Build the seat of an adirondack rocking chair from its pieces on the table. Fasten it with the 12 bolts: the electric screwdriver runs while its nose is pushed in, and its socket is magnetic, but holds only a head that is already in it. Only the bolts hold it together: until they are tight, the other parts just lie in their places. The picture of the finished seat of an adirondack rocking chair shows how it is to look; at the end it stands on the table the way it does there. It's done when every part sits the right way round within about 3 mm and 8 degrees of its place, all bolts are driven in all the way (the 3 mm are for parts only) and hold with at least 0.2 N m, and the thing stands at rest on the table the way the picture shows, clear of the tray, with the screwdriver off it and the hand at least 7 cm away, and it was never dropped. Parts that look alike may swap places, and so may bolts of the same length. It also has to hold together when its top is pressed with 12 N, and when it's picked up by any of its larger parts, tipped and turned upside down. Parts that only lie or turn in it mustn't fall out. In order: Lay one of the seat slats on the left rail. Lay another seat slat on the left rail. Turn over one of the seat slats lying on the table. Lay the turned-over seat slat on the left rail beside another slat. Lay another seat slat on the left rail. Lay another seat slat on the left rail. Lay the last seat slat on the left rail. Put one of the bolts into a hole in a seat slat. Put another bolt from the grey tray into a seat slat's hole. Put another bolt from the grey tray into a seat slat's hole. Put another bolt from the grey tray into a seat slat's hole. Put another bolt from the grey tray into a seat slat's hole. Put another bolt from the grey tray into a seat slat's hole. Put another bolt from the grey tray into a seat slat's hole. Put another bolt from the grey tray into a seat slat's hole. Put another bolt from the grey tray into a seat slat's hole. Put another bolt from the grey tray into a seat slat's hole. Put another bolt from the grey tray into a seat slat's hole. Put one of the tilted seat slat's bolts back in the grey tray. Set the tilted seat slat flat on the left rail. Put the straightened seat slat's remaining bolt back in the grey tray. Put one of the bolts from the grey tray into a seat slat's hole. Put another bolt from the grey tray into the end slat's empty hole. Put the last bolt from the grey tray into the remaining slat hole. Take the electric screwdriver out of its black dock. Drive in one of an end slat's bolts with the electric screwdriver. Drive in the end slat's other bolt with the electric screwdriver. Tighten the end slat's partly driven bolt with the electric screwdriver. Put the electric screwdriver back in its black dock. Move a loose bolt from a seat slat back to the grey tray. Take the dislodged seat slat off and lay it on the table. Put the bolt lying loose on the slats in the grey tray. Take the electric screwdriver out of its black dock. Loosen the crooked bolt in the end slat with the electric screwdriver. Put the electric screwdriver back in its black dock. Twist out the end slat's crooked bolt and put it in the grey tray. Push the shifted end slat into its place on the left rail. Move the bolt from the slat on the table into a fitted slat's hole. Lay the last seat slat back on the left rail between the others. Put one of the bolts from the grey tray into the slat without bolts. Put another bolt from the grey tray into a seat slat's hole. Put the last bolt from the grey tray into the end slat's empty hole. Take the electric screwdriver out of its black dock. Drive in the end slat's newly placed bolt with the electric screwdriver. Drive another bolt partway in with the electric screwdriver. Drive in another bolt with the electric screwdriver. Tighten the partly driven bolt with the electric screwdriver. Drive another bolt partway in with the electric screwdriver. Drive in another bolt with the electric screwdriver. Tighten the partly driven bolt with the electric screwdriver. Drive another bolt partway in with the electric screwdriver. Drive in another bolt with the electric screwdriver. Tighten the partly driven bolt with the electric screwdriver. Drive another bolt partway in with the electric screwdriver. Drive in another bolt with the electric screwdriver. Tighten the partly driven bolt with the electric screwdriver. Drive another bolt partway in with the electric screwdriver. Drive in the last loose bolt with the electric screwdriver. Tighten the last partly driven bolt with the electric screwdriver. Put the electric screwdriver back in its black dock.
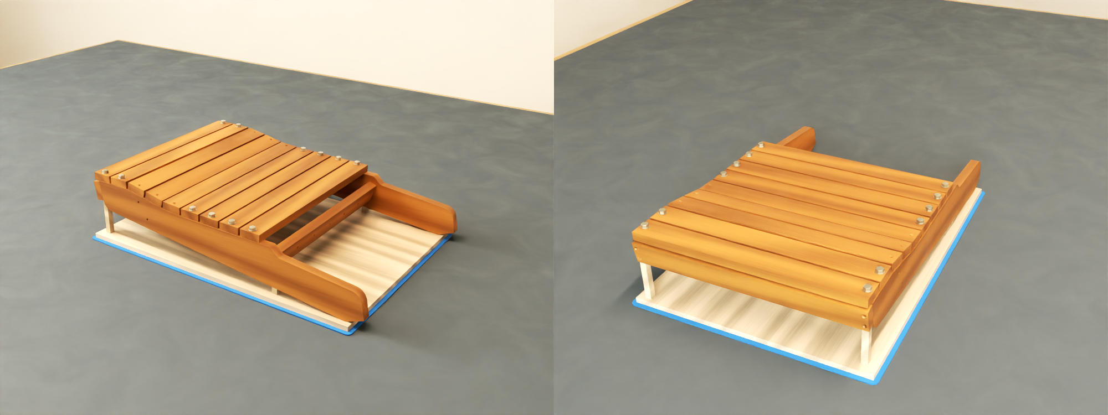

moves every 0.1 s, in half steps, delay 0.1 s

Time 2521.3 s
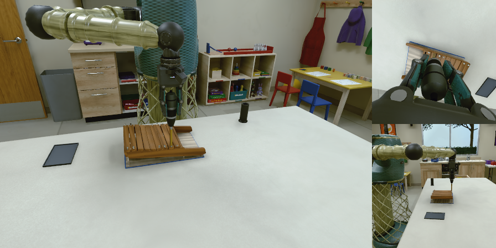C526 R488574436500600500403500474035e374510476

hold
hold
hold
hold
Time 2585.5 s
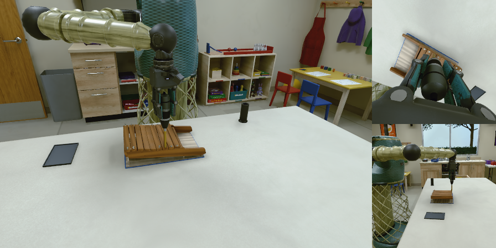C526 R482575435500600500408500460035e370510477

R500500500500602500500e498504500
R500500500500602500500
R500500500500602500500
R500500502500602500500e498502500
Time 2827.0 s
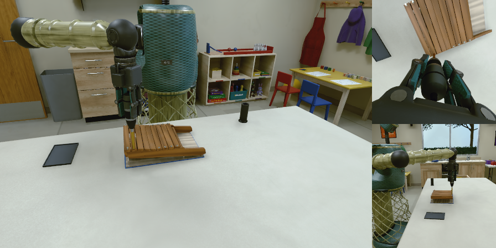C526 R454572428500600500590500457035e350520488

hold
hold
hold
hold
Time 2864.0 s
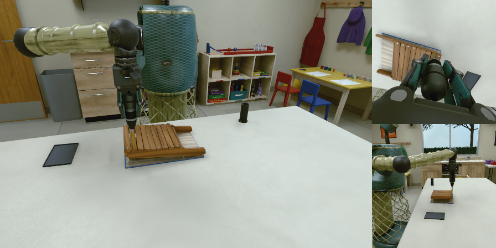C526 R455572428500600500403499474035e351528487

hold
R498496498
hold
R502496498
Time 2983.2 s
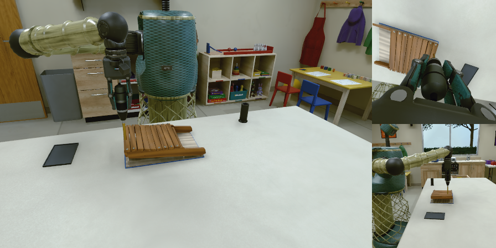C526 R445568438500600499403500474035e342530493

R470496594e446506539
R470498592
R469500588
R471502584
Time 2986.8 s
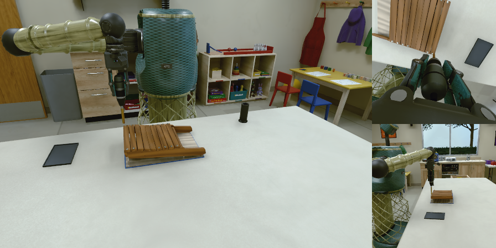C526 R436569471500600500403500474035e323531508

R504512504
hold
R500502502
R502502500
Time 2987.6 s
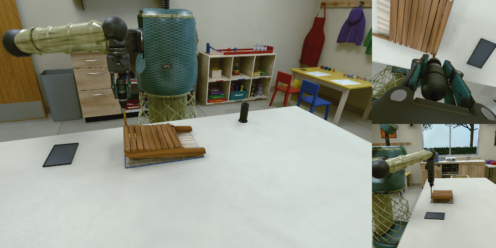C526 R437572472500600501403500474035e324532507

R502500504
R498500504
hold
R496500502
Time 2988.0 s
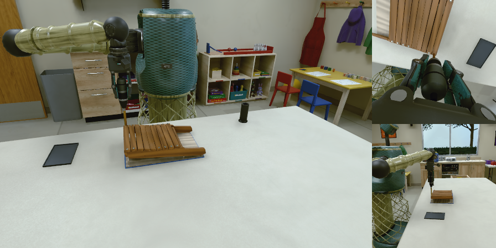C526 R437572472499600500403499474035e324532508

R498500500
R500500498
R502500498
R502502498
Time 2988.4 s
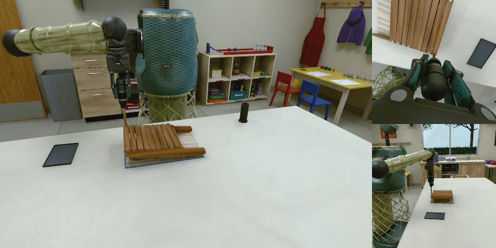C526 R437572472501600500403501474035e323532508

R504502500
R502502502
hold
R500502502
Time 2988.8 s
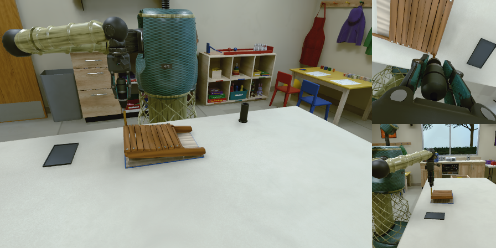C526 R437572472500600500403500474035e324532508

hold
R500504500
R502506500
R502506500
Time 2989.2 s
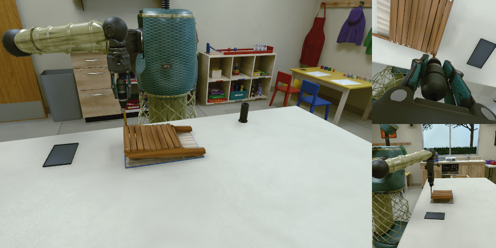C526 R437572472500600500403500474035e323532508

R502506500
hold
hold
hold
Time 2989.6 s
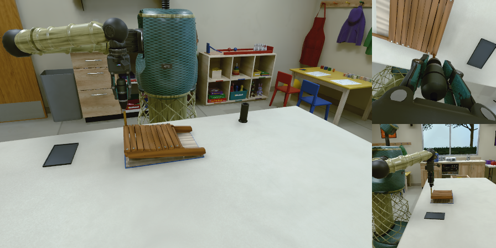C526 R437573472500600500403500474035e323532508

hold
hold
R500506500
R500508500
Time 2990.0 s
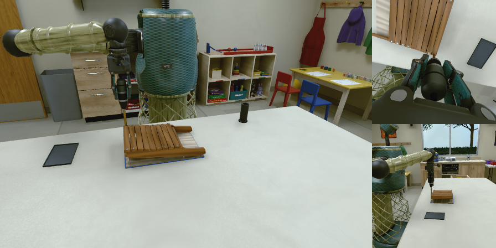C526 R437573472500600500403500474035e323532508

hold
R502506500
hold
hold
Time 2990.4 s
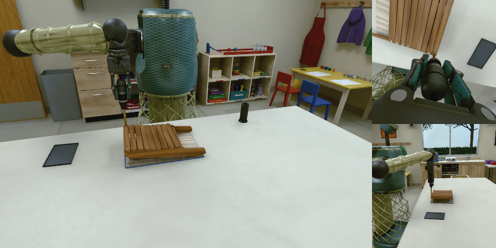C526 R437573472500600500403500474035e323532508

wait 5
R500500500
R500486500
R500482502
R502486502
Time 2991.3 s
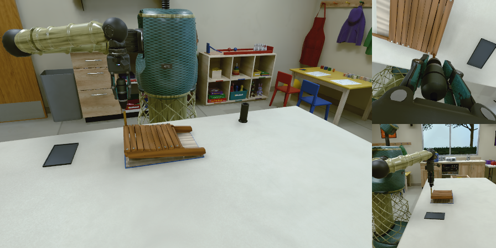C526 R437572472500600500403500474035e323532508

hold
R502496500
hold
hold
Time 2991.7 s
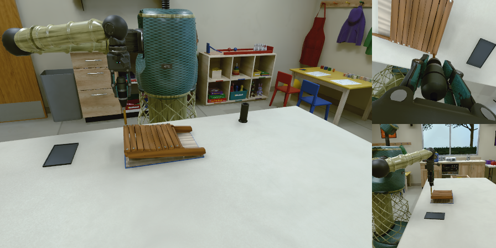C526 R437571472500600500403500474035e324531508

hold
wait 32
R506496502
R516492505
R524492506e517502483
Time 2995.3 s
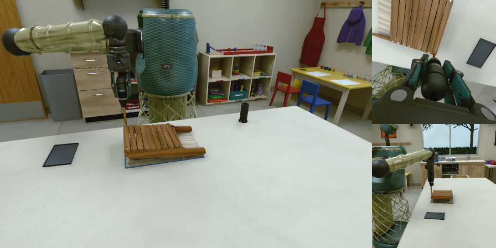C526 R437571472500600500403500474035e324531508

R526498506
R520504507
R510504503
R502504502
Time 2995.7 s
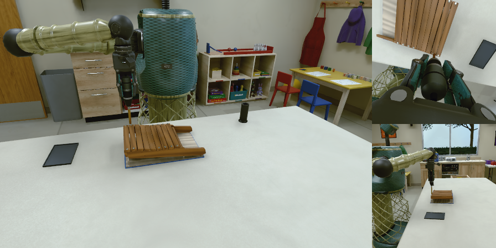C526 R442571473500600500403500474035e327531504

R500504502
R502502500
hold
hold
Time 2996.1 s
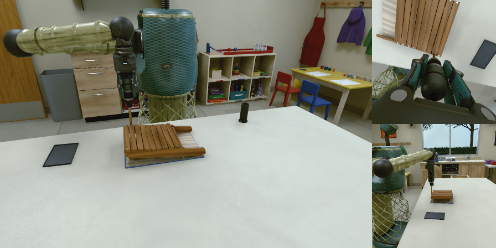C526 R442572474500600500403500474035e327532504

R502498500
R502498502
R502498504
R500498504
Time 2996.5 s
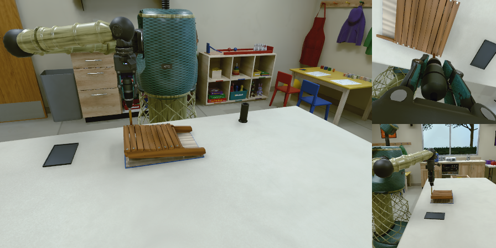C526 R443572473500600500403500474035e328532504

R498500504
R498500502
R498500498
hold
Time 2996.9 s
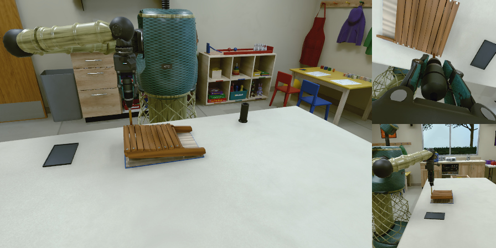C526 R442572474500600499403500474035e327532504

R502500498
hold
R504502500
R502502502
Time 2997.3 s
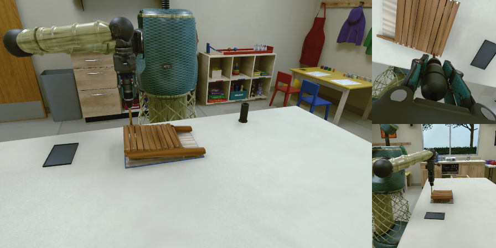C526 R442572473500600500403500474035e327532504

hold
R500502502
hold
R500502500
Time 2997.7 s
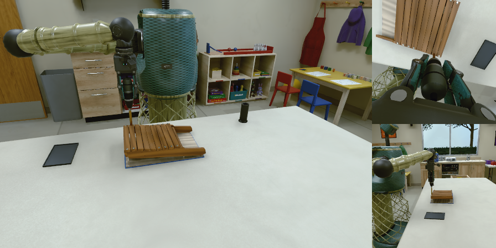C526 R442572474500600500403500474035e327532504

R500504500
hold
hold
hold
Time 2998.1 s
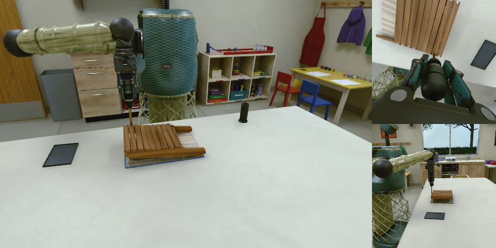C526 R442573474500600500403500474035e327532504

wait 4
R500506500
R500508500
R502508500
R502508500
hold
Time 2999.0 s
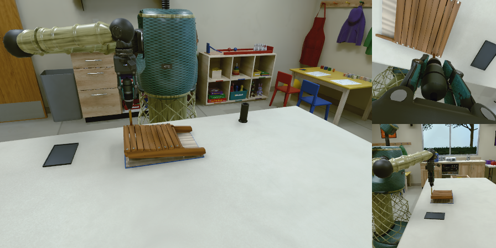C526 R442573474500600500404500473035e327532504

hold
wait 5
R500502500
R500490500
R500482500
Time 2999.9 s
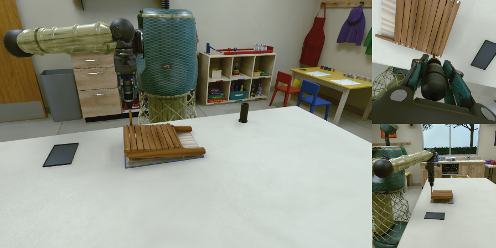C526 R442573474500600500403500474035e327532504

R500486502
hold
hold
hold
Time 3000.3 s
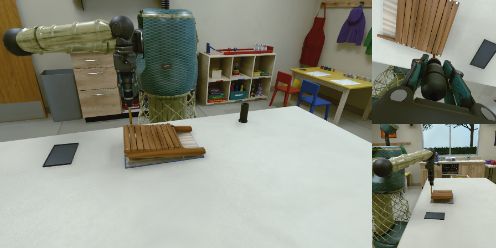C526 R442571474500600500403500474035e327531504

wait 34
R502496500
R503488492
R507476480e511498489
R511478455
R516490431
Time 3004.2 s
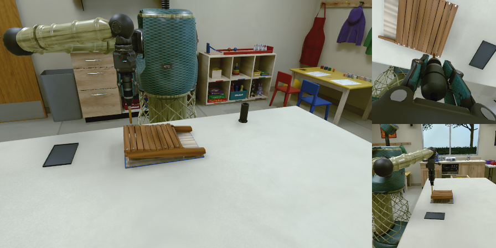C526 R443569471500600500403500474035e328530503

R519496413
R520498409e540502467
R520498409
R522498408
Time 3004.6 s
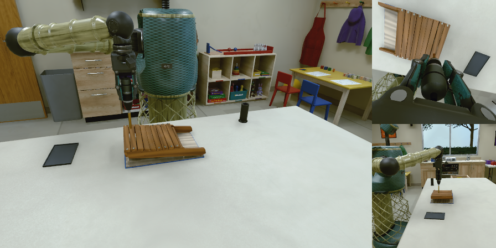C526 R446568457500600501403500474035e336530497

R520496409
R521496413e546502469
R516502431
R511510453
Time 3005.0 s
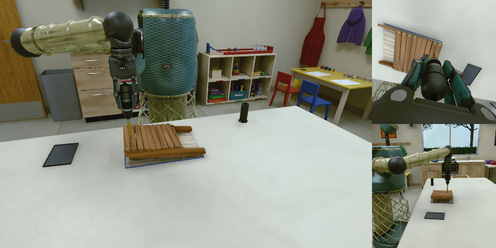C526 R450568435500600501403500474035e346530490

R506508476
R503502492
hold
hold
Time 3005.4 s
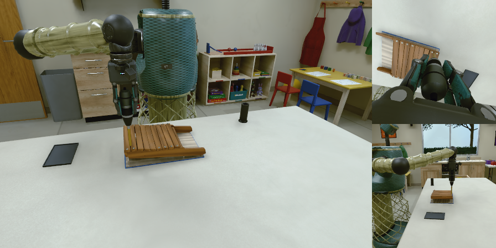C526 R452570428500600500403500474035e349530488

hold
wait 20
R496494496
R487492491
R485500491
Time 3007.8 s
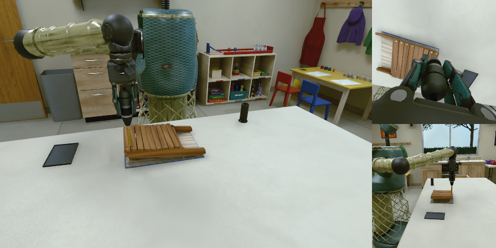C526 R451569427500600500403500474035e349530488

R490510495
R496512498
R500506500
R502502502
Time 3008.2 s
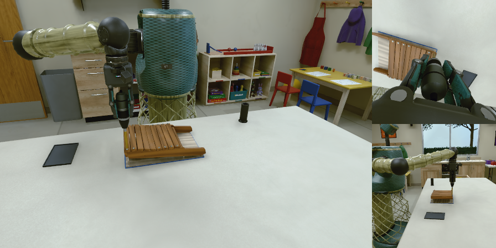C526 R449571426500600500403500474035e348531488

R500500502
R500500500
R502498498
hold
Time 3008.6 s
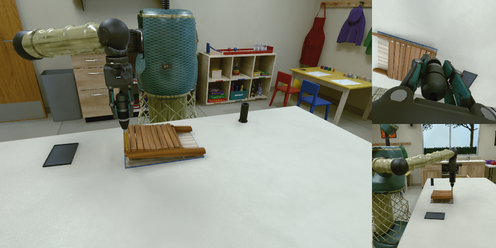C526 R449572426500600500403500474035e348531489

R504498502
hold
R502498506
R498498504
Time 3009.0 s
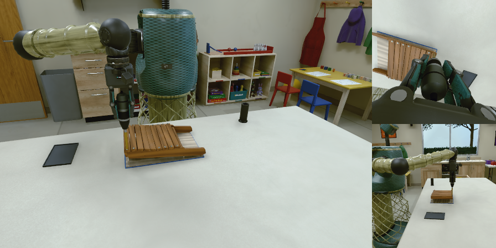C526 R449572426499600500403499474035e348531488

R496500502
hold
R498500498
R500500496
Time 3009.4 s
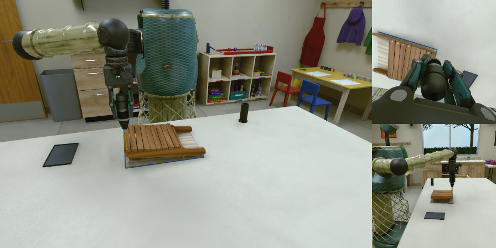C526 R449572426501600499403500474035e347531489

R502500498
R504502500
R504502502
hold
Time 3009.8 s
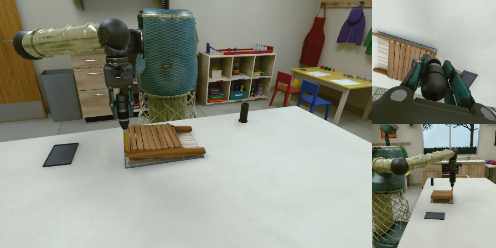C526 R449572426500600500403500474035e348531488

R500502502
hold
R500504500
hold
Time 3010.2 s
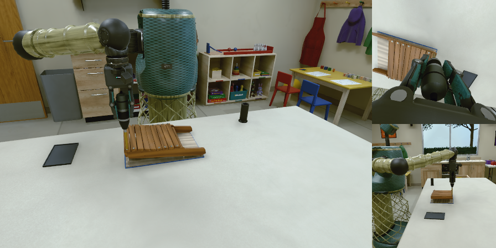C526 R449572426500600500403500474035e348531489

R500506500
hold
hold
R502504500
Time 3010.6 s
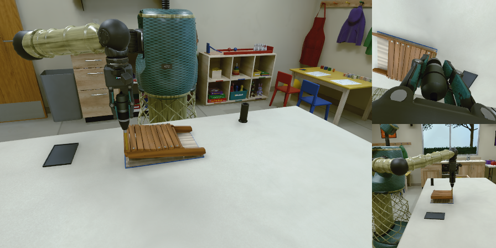C526 R449573426500600500403500474035e348531489

hold
hold
hold
R500504500
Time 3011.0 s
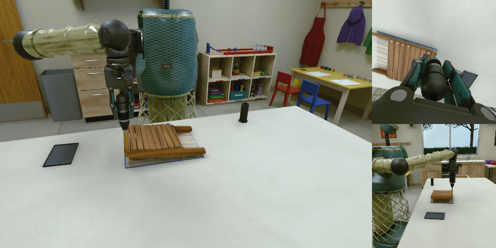C526 R449573426500600500403500474035e348531488

R500506500
R500508500
hold
hold
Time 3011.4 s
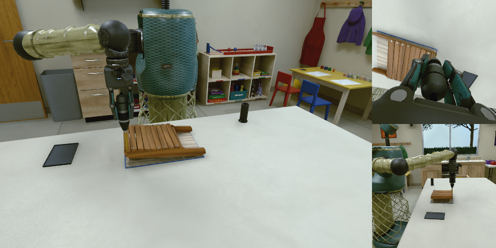C526 R449573426500600500404500473035e348532489

R500506500
hold
hold
hold
